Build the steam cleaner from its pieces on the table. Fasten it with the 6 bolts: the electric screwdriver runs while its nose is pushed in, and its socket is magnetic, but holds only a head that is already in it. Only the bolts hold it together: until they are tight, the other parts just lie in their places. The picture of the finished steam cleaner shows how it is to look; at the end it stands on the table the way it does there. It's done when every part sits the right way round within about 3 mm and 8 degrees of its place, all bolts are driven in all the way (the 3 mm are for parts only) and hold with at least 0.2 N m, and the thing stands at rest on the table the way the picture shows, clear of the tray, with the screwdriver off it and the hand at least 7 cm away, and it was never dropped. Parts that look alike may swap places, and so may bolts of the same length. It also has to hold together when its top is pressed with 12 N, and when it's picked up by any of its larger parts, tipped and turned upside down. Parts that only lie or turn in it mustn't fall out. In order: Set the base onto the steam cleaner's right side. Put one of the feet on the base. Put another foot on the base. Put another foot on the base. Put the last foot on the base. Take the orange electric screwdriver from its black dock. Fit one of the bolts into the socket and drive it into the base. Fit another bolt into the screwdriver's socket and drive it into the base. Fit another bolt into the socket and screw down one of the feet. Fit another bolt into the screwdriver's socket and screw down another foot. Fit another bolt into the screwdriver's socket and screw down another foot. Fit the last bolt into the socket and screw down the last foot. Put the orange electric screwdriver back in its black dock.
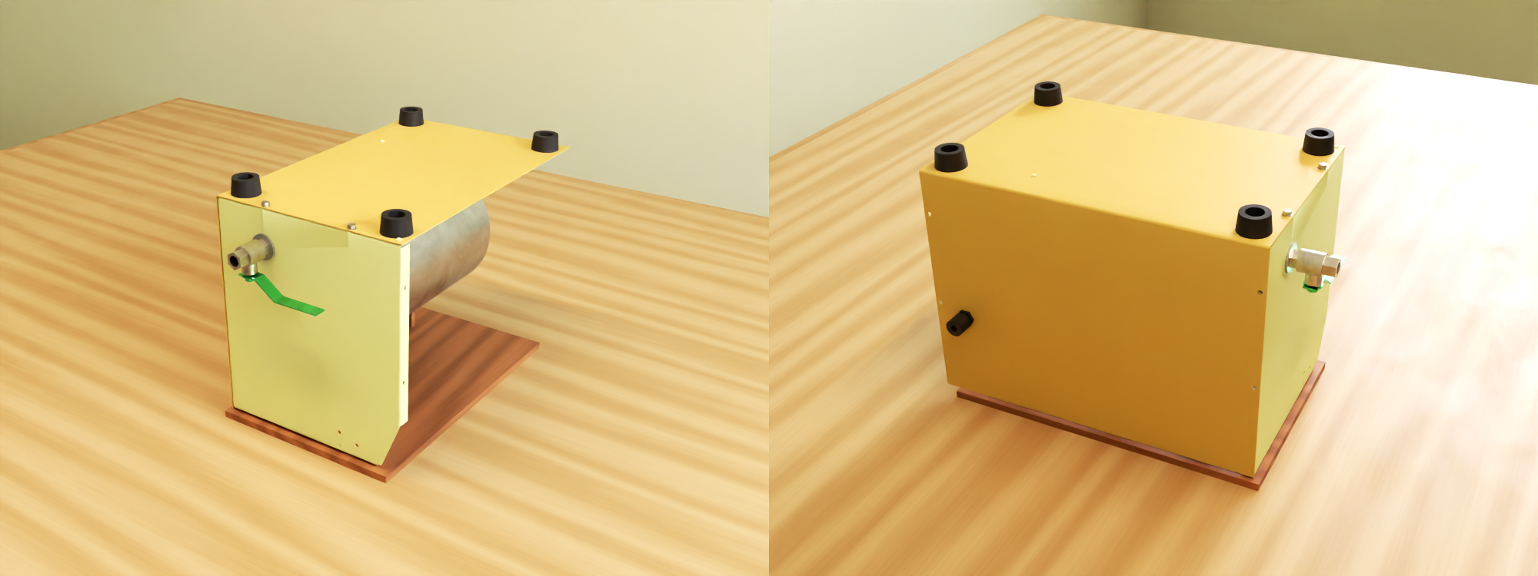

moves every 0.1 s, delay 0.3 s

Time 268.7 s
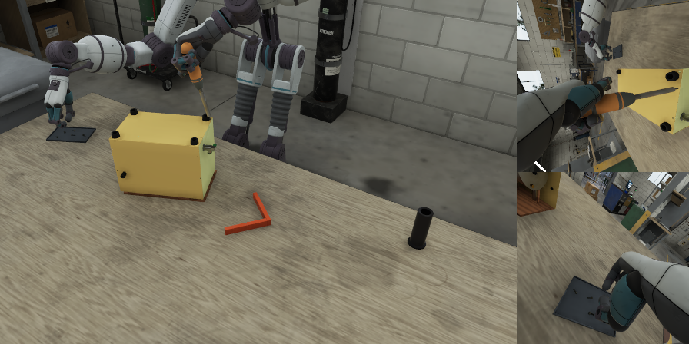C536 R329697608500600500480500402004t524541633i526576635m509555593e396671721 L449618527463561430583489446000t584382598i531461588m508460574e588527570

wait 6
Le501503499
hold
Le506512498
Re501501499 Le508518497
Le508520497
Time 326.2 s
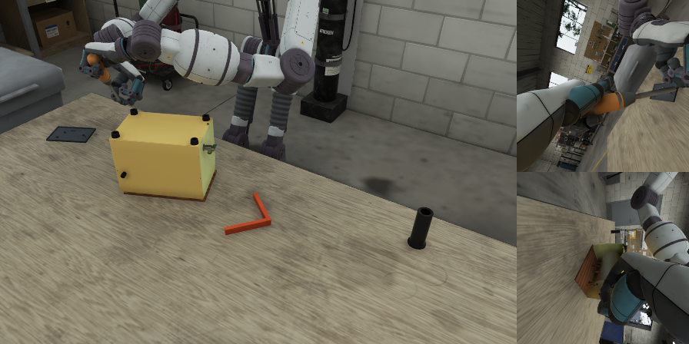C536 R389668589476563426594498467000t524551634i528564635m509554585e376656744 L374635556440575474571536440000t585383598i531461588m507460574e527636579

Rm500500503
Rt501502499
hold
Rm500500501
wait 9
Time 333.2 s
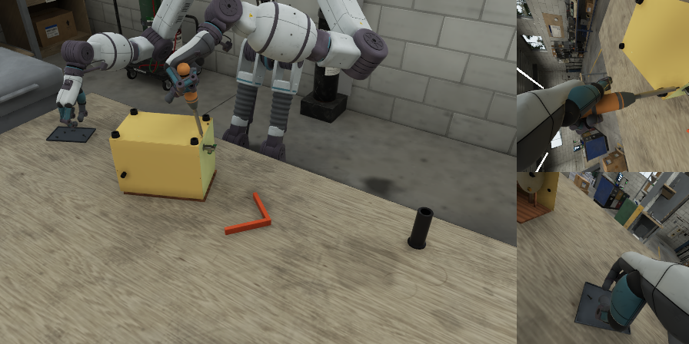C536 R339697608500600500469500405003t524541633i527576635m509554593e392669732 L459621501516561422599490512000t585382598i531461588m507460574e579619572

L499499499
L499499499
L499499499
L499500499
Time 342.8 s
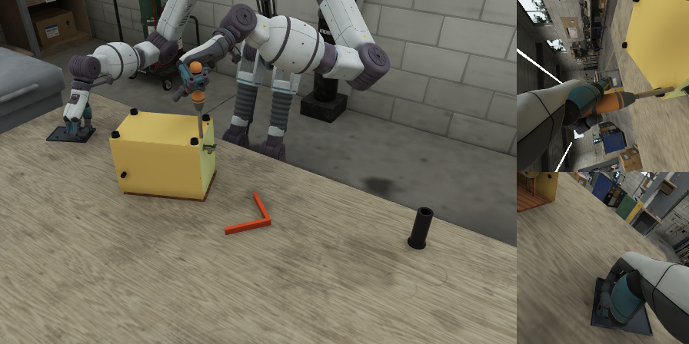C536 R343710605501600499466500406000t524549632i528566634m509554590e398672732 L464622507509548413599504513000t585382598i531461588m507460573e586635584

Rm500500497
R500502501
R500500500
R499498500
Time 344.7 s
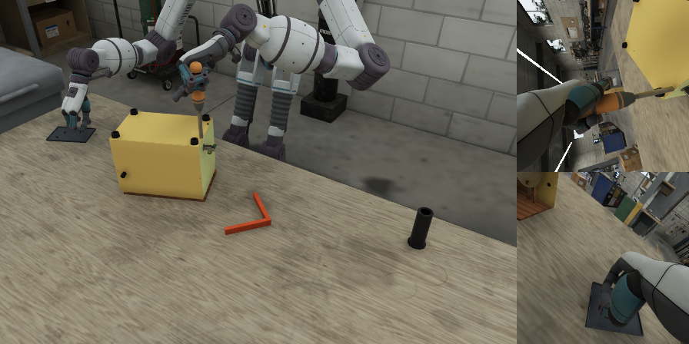C536 R343703606501600500466500406000t524549633i528565635m509556579e396671732 L464622507509548413599504513000t585382598i531461588m507460573e586634584

hold
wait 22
R501494499500499500500t502504498 L499504499
R502484499500497501500 L499503500
R508480498500488502500 L499502500
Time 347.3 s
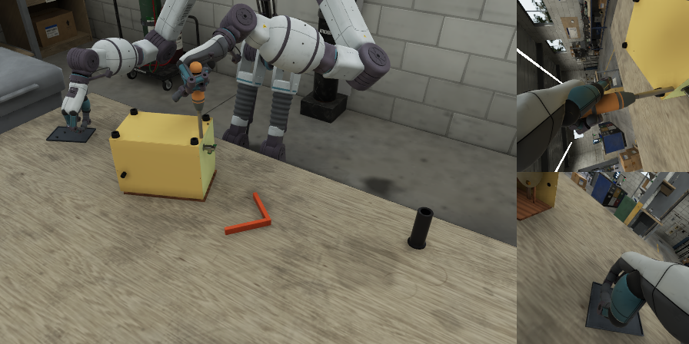C536 R343703606501600500466500406000t524549633i528565635m509556579e396671732 L464622507509548413599504513000t585382598i531461588m507460573e586634584

R517483497500476503500 L500500501
R521485497498469504500e479487508 L500498502
R522486496495467505500i500496497 L500495502
R523487496493467505500 L499491501
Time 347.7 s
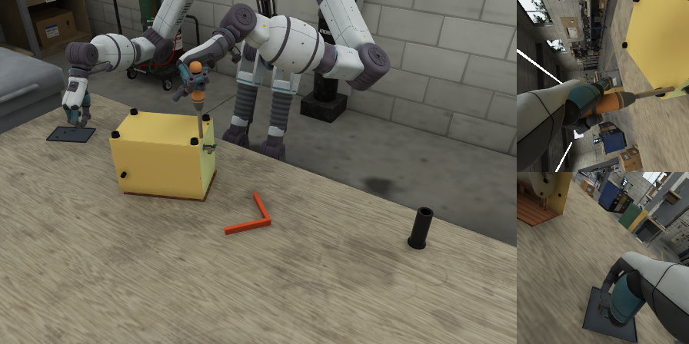C536 R346697605498600500479499402000t525549633i528565635m509556579e393669732 L464622507509548413599504513000t585382598i531461588m507460573e586634584

R523486497491468506500 L499484501
R523486498488468507500 L492482505502502501500
R523488499486469507500e495495509 L482490511504506501500
R522489499484471507500 L470497516506509502500
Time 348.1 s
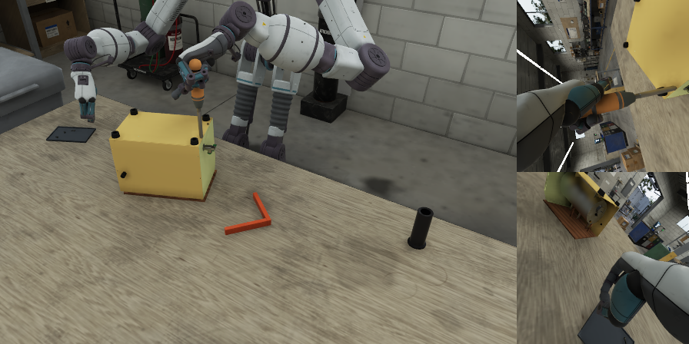C536 R355691603491599490527492404000t525549633i528565635m509556579e384664736 L463619507509547412599504513000t585383598i531461588m507460574e586634583

R521490499483472508500 L462504519507511503500
R521490499481473509500 L457508521508513503500
R522490499479475509500t501504499 L455510524509514503500
R522490499477477509500e515510507 L456510525509514503500
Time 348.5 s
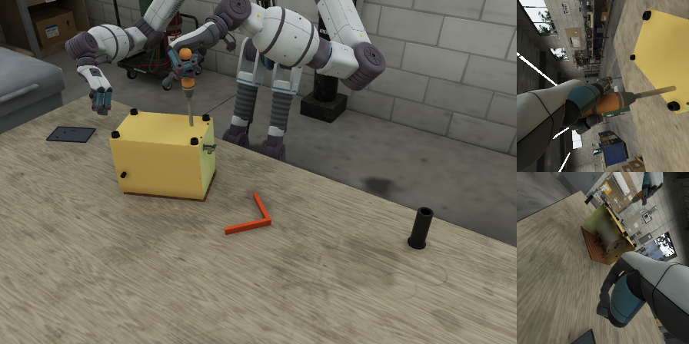C536 R365685601488592464567480429000t525549633i528565634m509556579e381661741 L454616513500552414600505503000t585383598i531461588m507460574e581632580

R521491499475479510500 L457511525509513503500
R520491499474480510500 L457511525509513504500
R520491499473482510500 L457511525509514504500
R519491497472485511500 L456509524509514503500
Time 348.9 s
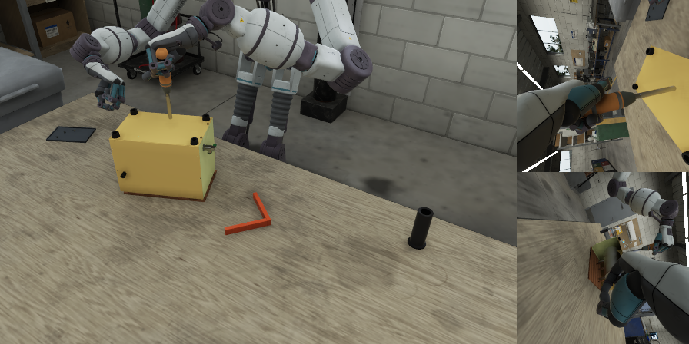C536 R374679599494574433590476465000t525550633i528565635m509556579e384662745 L434620523482561423598510484000t585383598i531461588m507460574e571634578

R518492496472487510500 L456508523509514503500
R514490491479491507500 L456509522509514503500
R508488484490496503500 L455510521509514503500
R504488483 L455511522508514504500
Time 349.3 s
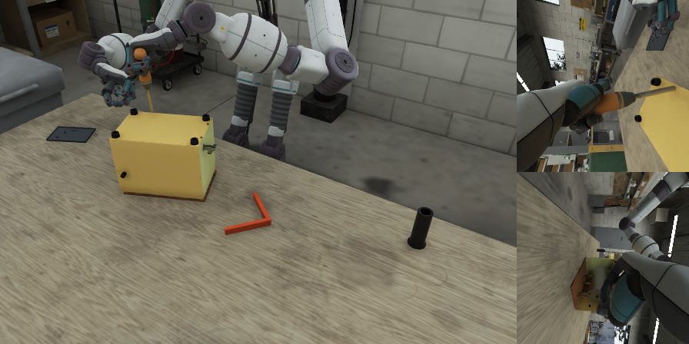C536 R383673597504541409599484497000t525550633i528565635m509556579e394669746 L414625534465568436593517467000t585383598i531461588m507460574e560635577

R502491487 L455512522508514504500
R501495493t500504498 L456512523509514503500
L457511522509513503500
L463509518508511503500
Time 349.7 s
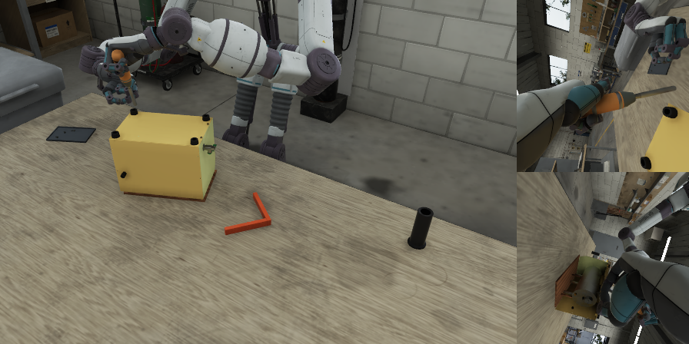C536 R387668590508528404599489505000t525550633i528565635m509556579e398672739 L392631546449573455582527450000t585383598i531461588m507460574e543635576

L472507514506509502500
L484502508503506501500
hold
L500499501501500500500
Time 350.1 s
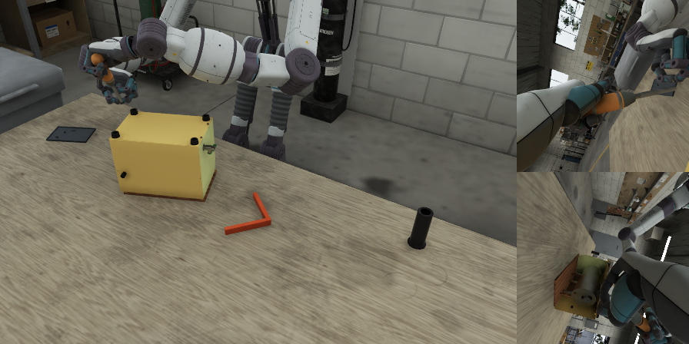C536 R386667590508528404599489505000t525550633i528565635m509556579e397672738 L376634554441575470573535441000t585383598i531461588m507460574e531636578

hold
hold
Ri501495497
hold
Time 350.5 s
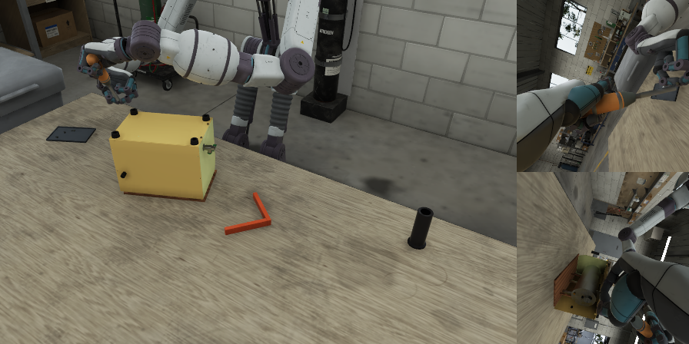C536 R387667589508528404599489505000t525550633i528565635m509556579e397672738 L374635556439575473571536439000t585383598i531461588m507460574e527635578

hold
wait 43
Rt499503499
hold
Rt500502499i501496498
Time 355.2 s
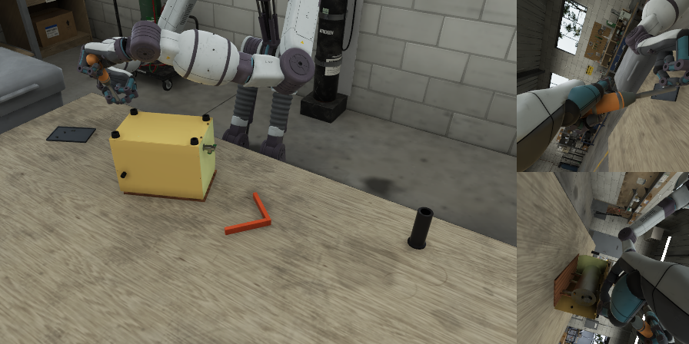C536 R386667589508528404599489505000t525550633i528565635m509556579e397672739 L374635556439575473571536439000t585383598i531461588m507460574e527636579

Rt500501499i501497498m500499502
Rm500499503
Rm500499504
Rt500502500
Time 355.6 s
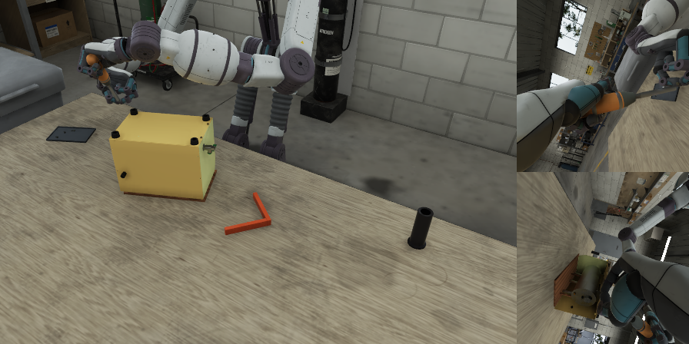C536 R386667589508528404599489505000t524549633i528565635m509556579e397672739 L374635556439575473571536439000t585383598i531461588m507460574e527636579

hold
Rm500500501
hold
hold
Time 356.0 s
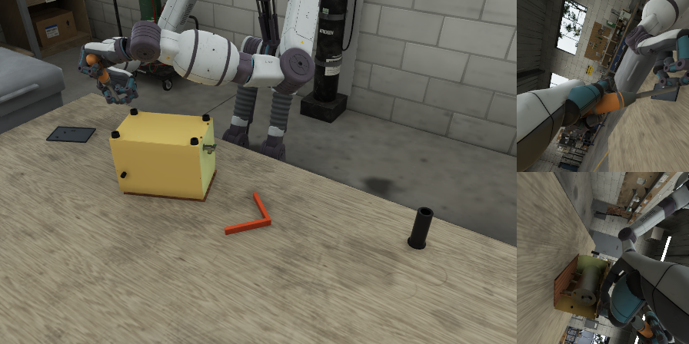C536 R386667589508528404599489505000t524549633i528565634m509555583e397672739 L374635556439575473571536439000t585383598i531461588m507460574e527636579

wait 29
Rt501502499
hold
hold
hold
hold
hold
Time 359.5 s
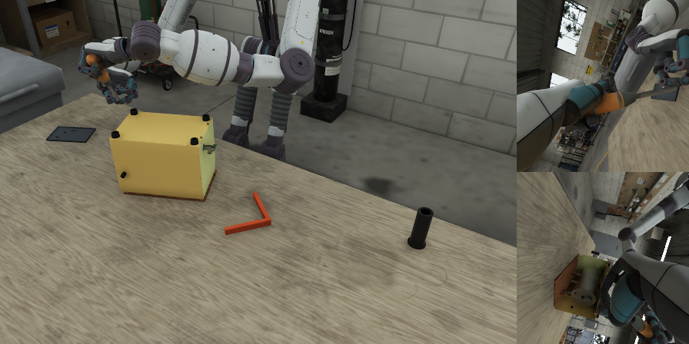C536 R386667589508528404599489505000t524549633i528565635m509555584e397672739 L374635556439575473571536439000t585383598i531461588m507460574e527636579

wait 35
R499500499 L499499498
R494498493 L495498493
R487496486 L488496487
R480495478 L480494479
R475494474 L475493474
R472493473 L474493473
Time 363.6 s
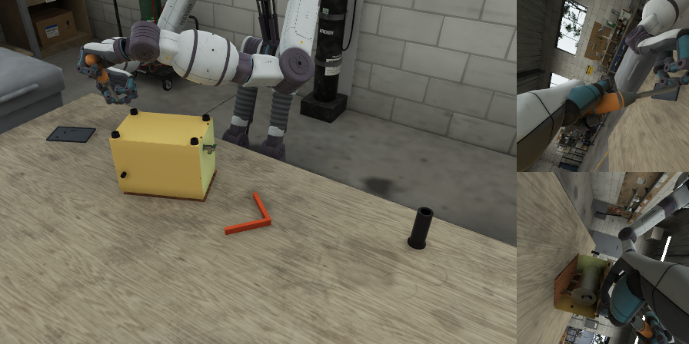C536 R386667588508528404599489505000t524549633i528565635m509555584e397671737 L373635555439575473571536439000t585383598i531461588m507460574e526635578

R472492474 L475492474500500499500
R474492473500500501500 L475492474
R476492474 L477491475500500499500
R481494480 L482494480
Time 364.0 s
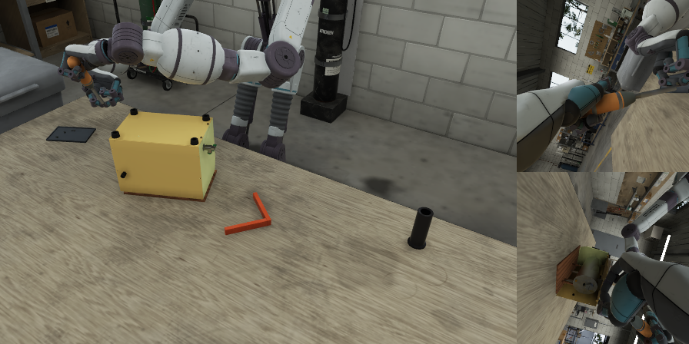C536 R374664577509528404599489506000t524549633i528565635m509555584e389667721 L361632543439575474571536439000t585383598i531461588m507460574e510627578

R488496487 L488495486500499499500
R495498494i500497499 L495497493
Rt501502499
hold
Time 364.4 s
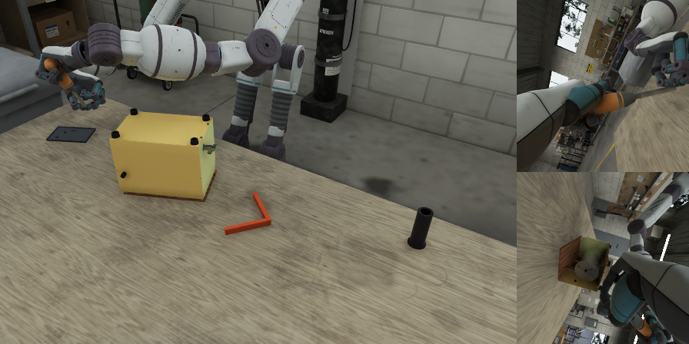C536 R365661567509528404599489506000t524549633i528565635m509555584e385663712 L353630534439575475570536439000t585383598i531461588m507460573e500620578

hold
hold
hold
hold
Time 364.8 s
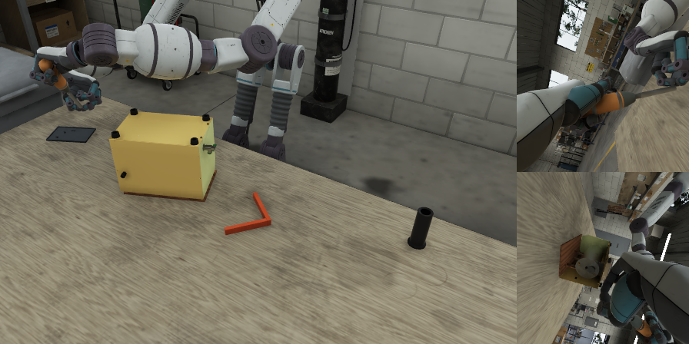C536 R363661566508528404599489506000t525549633i528565635m509555584e385663710 L351629532440575474571536439000t585383598i531461588m507460573e498618578

hold
hold
hold
hold
hold
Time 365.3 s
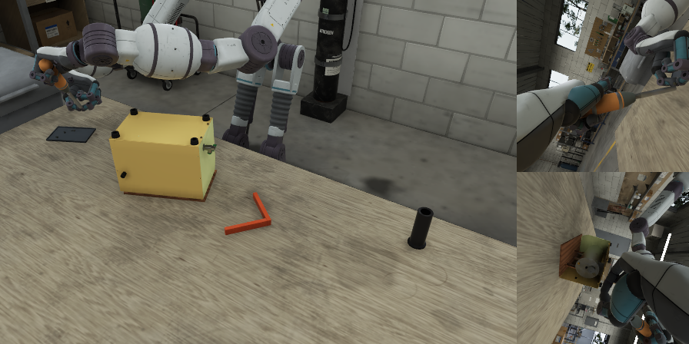C536 R363661566508528404599490506000t525549633i528565635m509555584e385663710 L351629532440575473571535439000t585383598i531461588m507460573e498618578

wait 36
Rt500502499
hold
hold
hold
hold
hold
hold
hold
hold
hold
hold
hold
hold
hold
Ri501497498
R501500499m500500501
R503500497
R504499496
R504499496m500500501
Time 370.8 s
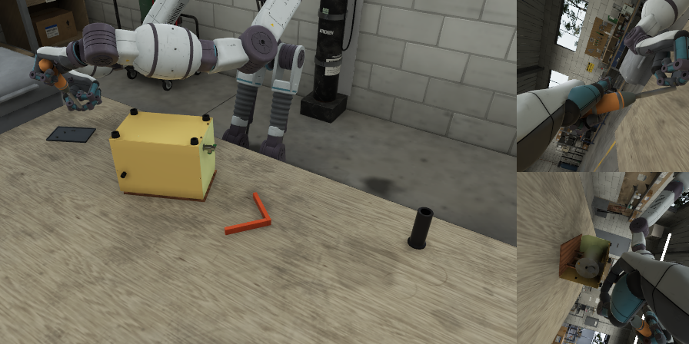C536 R363661566508528404599490506000t525549633i528565635m509555584e385663710 L351629532440575473571535439000t585383598i531461588m507460573e498618578

R503499496
R503500496
R502499496
hold
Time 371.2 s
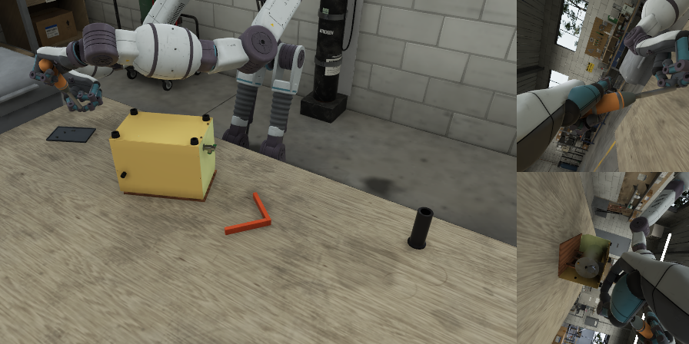C536 R365660564508528404599490506000t525549633i528565635m509555585e385663709 L351629532440575473571535439000t585383598i531461588m507460573e498618578

R501498499
R501498500
hold
R500498500
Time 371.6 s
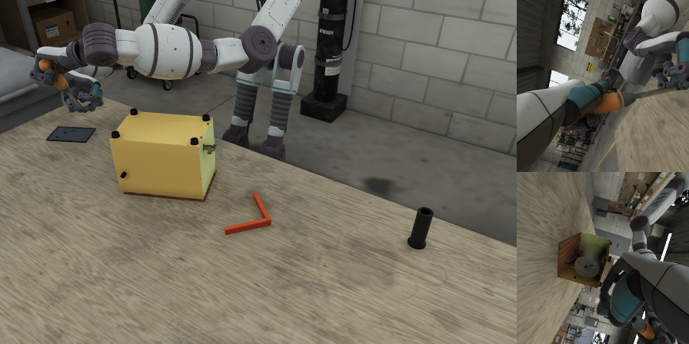C536 R365660563508528404599490506000t525549633i528565635m509555585e385663707 L351629532440575473571535439000t585383598i531461588m507460573e498618578

hold
R501498500
hold
R500498500
